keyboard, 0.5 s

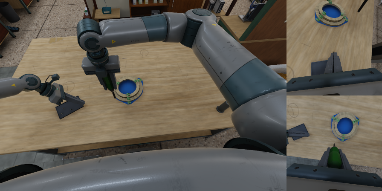R -154 479 328, -1 100 0, 99 1 11, 34. L -367 659 335, 54 84 5, 53 -29 -80, 2. Camera 709, 0 86 50, 100 0 0

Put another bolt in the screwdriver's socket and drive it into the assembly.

R> x10 L> d97 r18 s6 i18 e11 l27 x2
